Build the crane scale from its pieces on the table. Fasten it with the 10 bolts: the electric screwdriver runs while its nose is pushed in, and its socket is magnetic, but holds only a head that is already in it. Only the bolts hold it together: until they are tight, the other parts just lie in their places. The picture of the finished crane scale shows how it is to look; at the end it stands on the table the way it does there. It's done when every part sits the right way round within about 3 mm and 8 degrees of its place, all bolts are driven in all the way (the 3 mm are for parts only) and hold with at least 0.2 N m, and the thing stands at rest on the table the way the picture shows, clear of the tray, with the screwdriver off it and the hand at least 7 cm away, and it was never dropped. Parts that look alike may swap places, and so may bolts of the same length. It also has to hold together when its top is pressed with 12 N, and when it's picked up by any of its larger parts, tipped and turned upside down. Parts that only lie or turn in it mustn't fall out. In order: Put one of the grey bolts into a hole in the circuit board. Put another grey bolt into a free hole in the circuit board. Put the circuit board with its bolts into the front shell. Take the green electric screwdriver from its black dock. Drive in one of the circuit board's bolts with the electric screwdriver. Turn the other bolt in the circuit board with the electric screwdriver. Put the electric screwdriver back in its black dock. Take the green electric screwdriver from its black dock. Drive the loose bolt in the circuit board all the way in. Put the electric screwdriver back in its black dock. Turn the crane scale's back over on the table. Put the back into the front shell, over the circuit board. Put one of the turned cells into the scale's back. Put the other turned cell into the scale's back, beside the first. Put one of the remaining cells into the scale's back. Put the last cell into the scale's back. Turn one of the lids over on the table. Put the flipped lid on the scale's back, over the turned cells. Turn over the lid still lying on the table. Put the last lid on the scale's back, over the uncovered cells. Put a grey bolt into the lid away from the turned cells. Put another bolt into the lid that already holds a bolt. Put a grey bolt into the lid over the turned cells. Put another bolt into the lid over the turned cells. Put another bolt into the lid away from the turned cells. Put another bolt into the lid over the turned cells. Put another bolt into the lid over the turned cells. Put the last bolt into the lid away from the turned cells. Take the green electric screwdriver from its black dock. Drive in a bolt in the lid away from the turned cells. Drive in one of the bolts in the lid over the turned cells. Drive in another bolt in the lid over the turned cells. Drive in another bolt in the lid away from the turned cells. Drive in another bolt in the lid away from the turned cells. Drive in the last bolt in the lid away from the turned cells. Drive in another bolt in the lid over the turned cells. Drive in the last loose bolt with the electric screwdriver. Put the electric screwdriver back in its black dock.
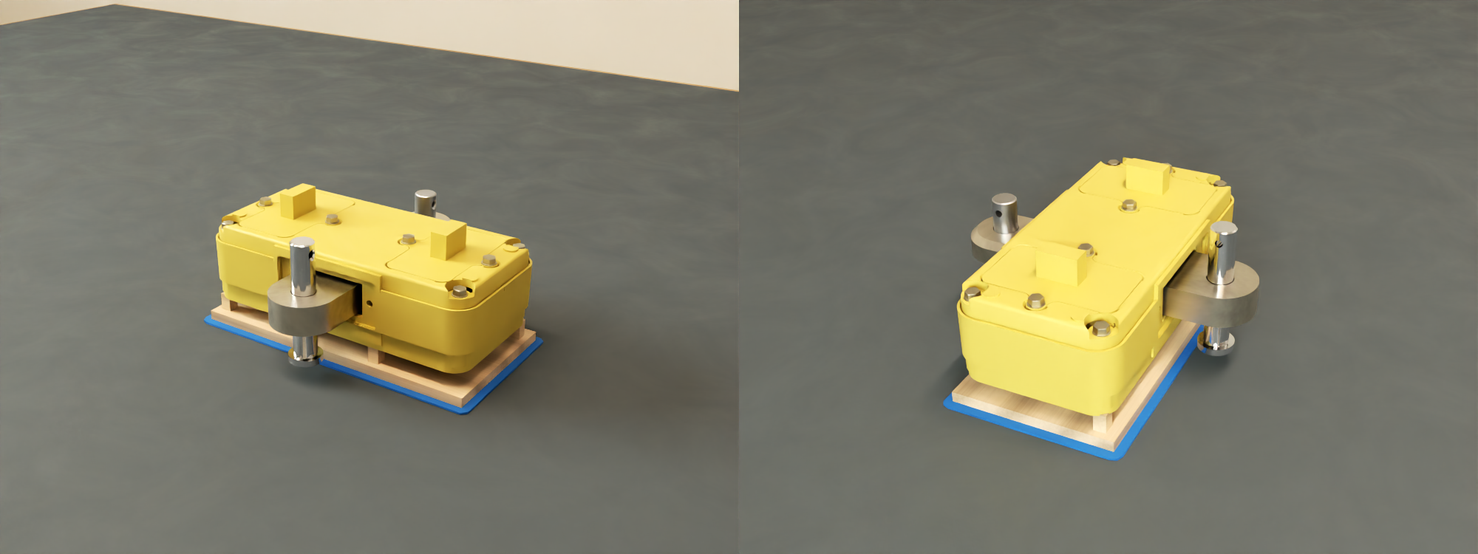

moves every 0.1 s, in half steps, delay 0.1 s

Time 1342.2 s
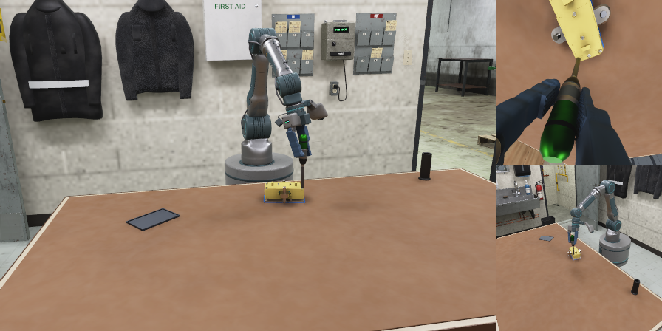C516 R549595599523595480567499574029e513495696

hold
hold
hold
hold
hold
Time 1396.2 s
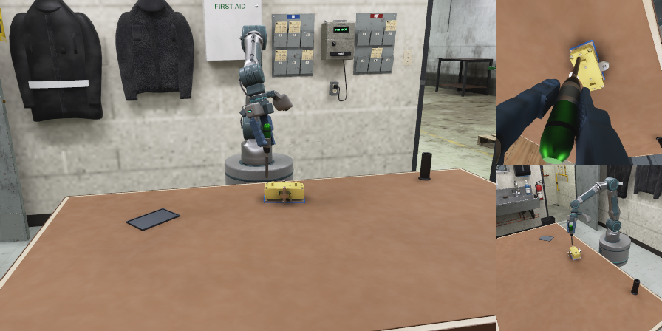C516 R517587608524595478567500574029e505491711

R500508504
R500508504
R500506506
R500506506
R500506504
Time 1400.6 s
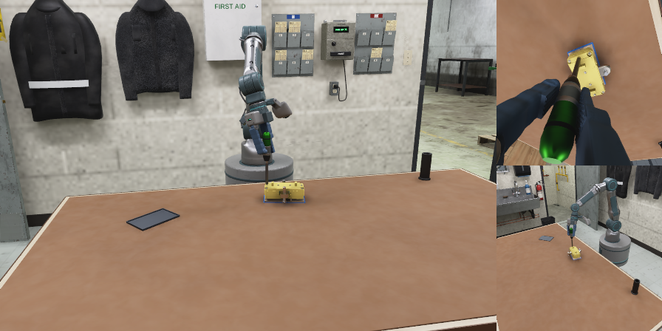C516 R517594608525595479567499574029e505491707

hold
R500508502
hold
hold
hold
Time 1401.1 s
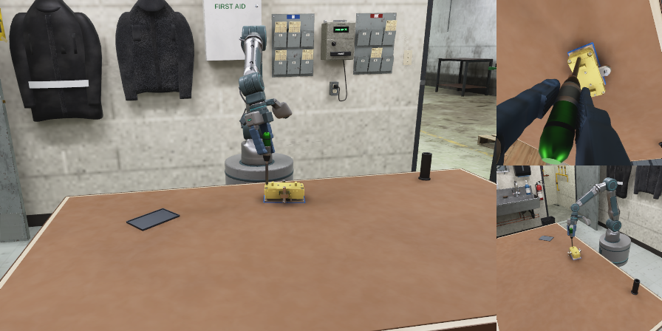C516 R517594608524595478567500574029e505491707

R498508502
hold
R500508502
hold
R500508502
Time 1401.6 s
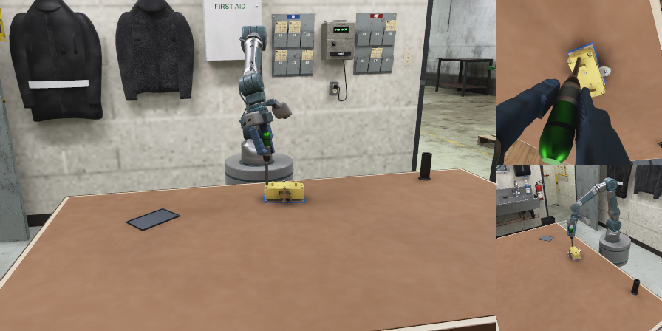C516 R517594608525594478567500574029e505491707

hold
hold
hold
hold
R500508502
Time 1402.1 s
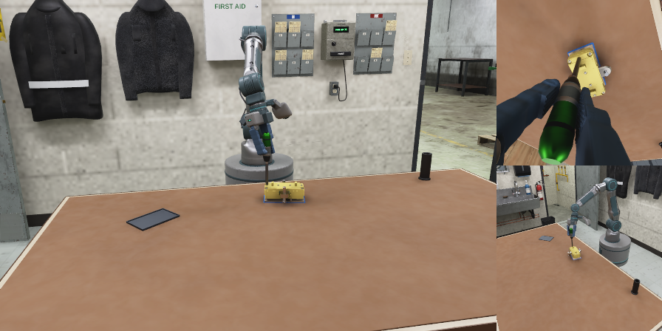C516 R517594608525595478567500574029e505492707

hold
R500508502
hold
R500510502
hold
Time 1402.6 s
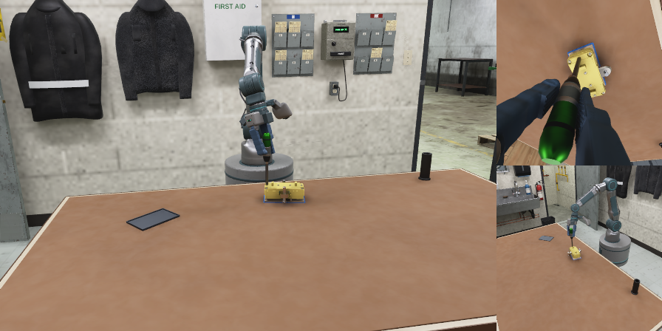C516 R517595608524595478567500574029e505492707

R500508502
hold
hold
R500510502
hold
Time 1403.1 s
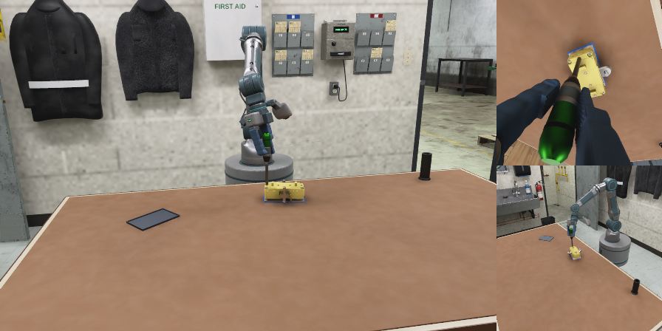C516 R517595608524595479567500574029e505492707

hold
hold
hold
hold
hold
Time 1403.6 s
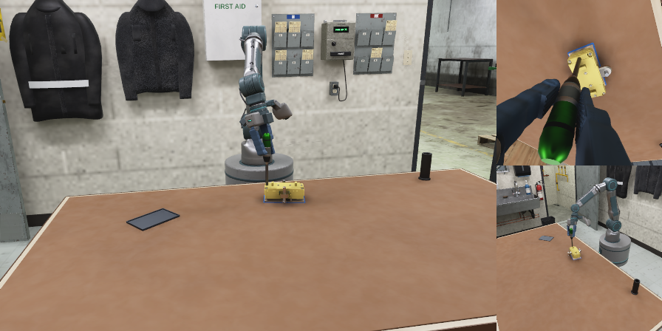C516 R517595608524595478567500574029e505492707

hold
hold
hold
hold
hold
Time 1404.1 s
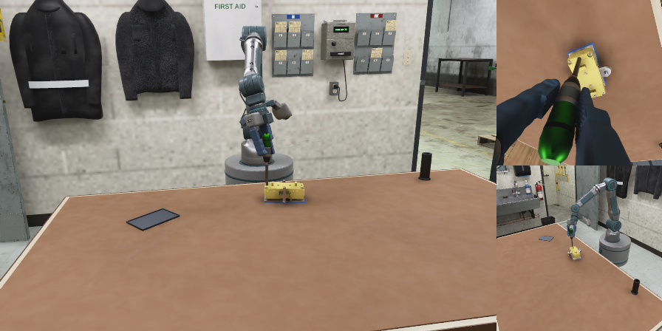C516 R517595608524595478567500575029e505492707

hold
R500508502
R500510502
hold
hold
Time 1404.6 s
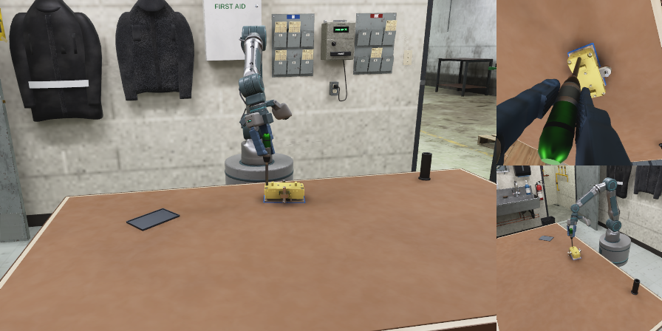C516 R517595608524595478567500575029e505492707

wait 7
R500508502
R500504504500496500500
R500500504500494500500
R500498504500492500500
R500498504500492502500
R500498502
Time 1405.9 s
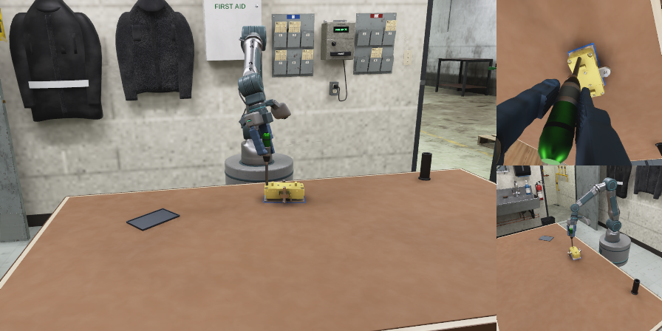C516 R517594608525594479564500577029e505492707

hold
hold
hold
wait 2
R500502504
R500502506
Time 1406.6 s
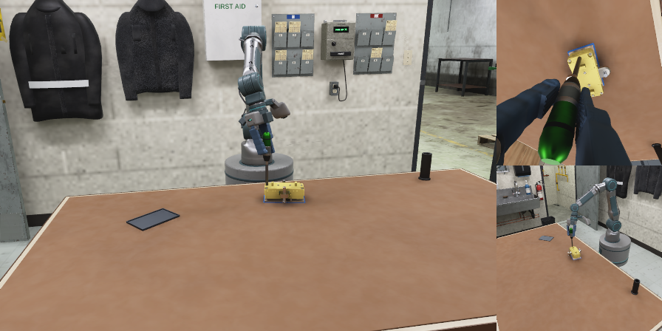C516 R517594608525595480563500578029e505492707

R500492506
R500476506
R500472504502500500500
hold
hold
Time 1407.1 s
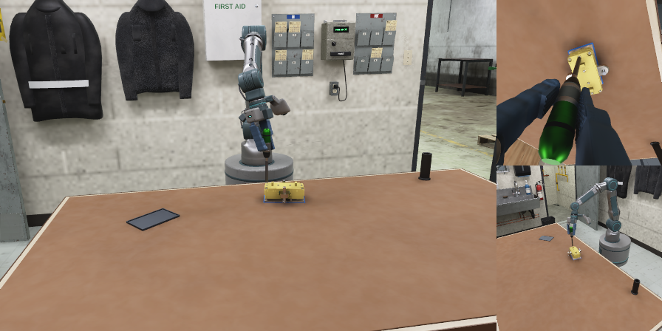C516 R517591609525595480562500578029e505491709

hold
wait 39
R498494502
R498488502
R500480504
R500468504
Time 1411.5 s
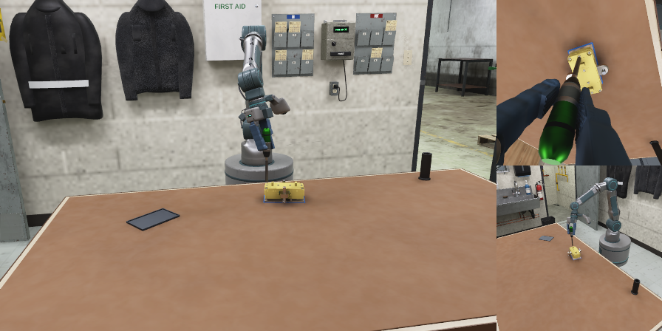C516 R517590609525595480562499578029e505491709

R500458504
R500460502
R500470500
R498484500
hold
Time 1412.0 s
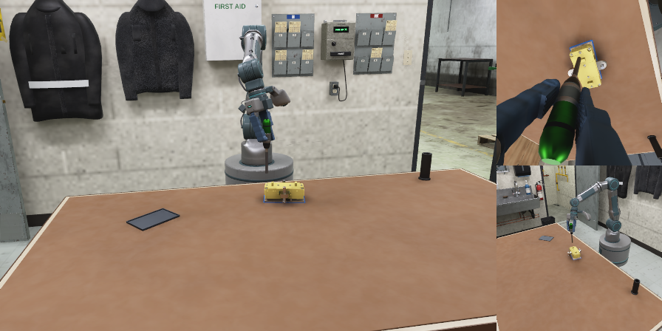C516 R517582609525595480563500578029e505491712

hold
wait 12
R500494502
R502486504
R508478506
R523470511500496500500
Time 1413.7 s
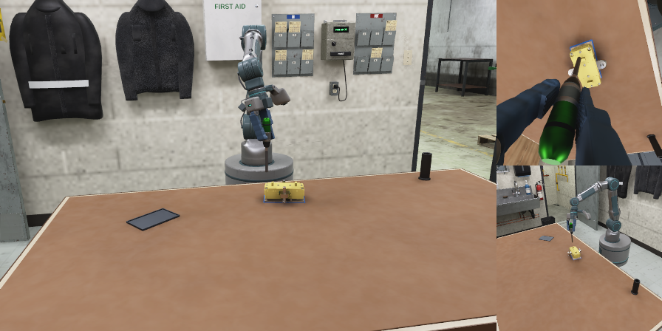C516 R517581609525595480563499578029e505491712

R541468516500494500500
R565476523500492500500
R587488528498490500500
R599496531500488500500
R601496531500488498500
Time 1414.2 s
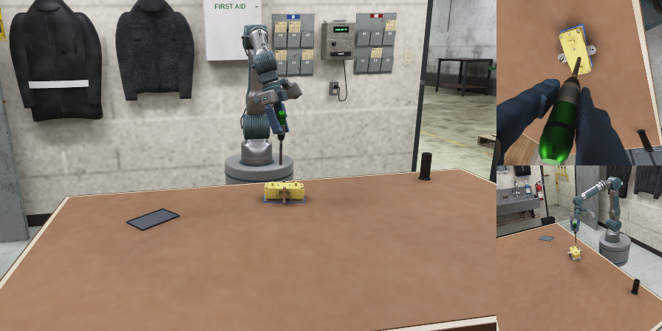C516 R533576614525595482557501582029e506490717

R599494531500488498500
R598492535500486498500
R598490535500486498500
R598490535500488498500
R600492535500488498500
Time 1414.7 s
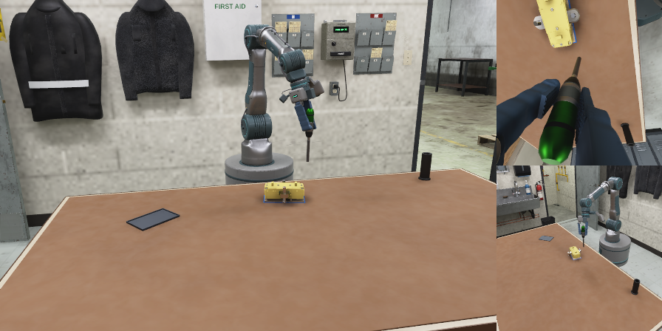C516 R559575622527595485548500588029e509490718

R602496537500488498500
R602496537500488498500
R602496535500488498500
R600496533502488498500
R603494531500488498500
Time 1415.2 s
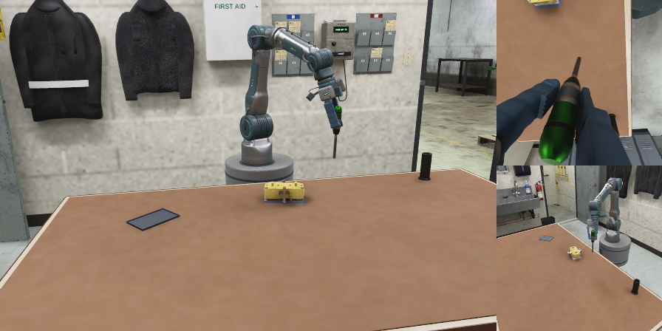C516 R586575631528595488539500592029e513491715

R600494533500488498500
R598494535500488498500
R598494535500488498500
R600494537500488498500
R602496539500488498500
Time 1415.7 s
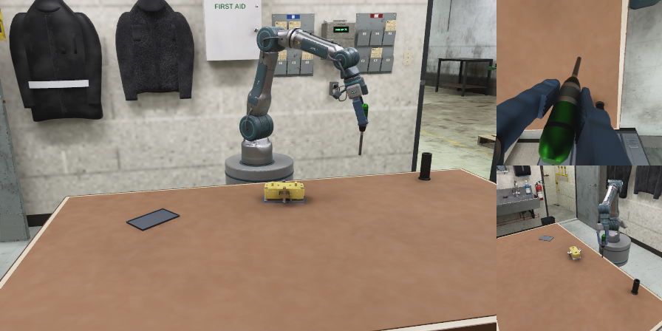C516 R612575639529595491529500596029e524493709

R604496537500488498500
R604496533500488498500
R603494529500490498500
R601492529500490498500
R601490529500490498500
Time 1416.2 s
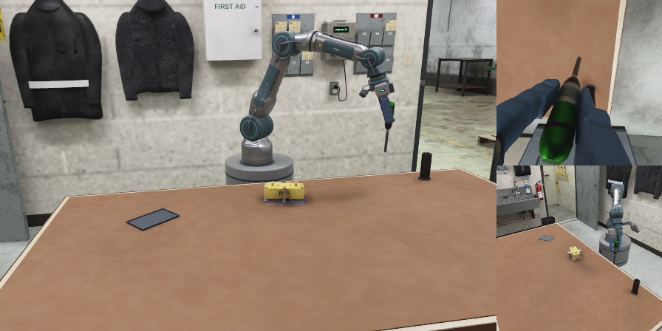C516 R639574648530595494519500598029e539498704

R601492531498488496500
R600494533498488496500
R598496535500490498500
R598496537500490498500
R592496535500490498500
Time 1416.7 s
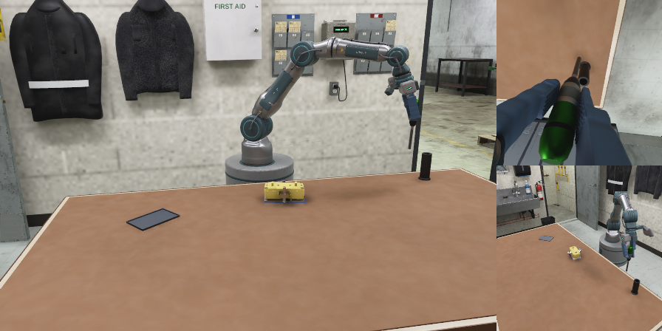C516 R665573656530595497510500600029e558508700

R583494528498490496500
R561496519
R537494514500496498500
R516494509
hold
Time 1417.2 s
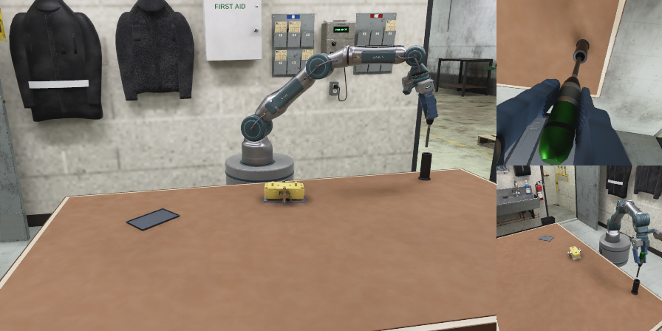C516 R682573661532595499504500600029e574521699

R498496502
hold
hold
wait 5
R498500502
R500506502
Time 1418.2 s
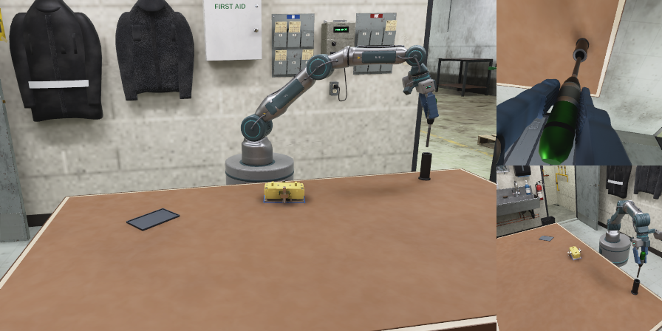C516 R682573661532595499504500600029e574522698

R500516500
R500524500
R498538502498500498500
R500550504
R500556504
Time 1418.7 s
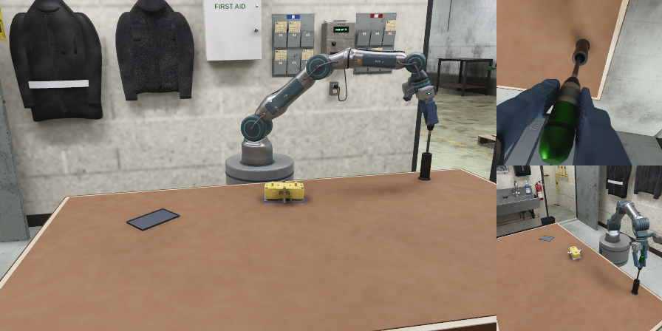C516 R683581661533595498503501600029e574522699

R500560502
R498558502
R496552502
R496540502
R498534502
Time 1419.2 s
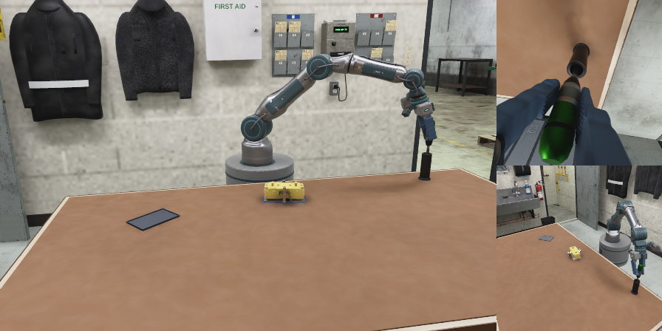C516 R683596661533594498503501600029e574522699

R498524502
R496516502
R496506502
hold
hold
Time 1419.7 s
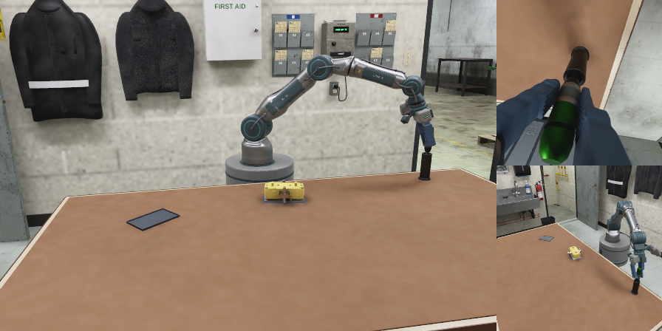C516 R683602661533594498503501600029e575523698

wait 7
R500496502
R504496502
R506496502
R506496502
hold
hold
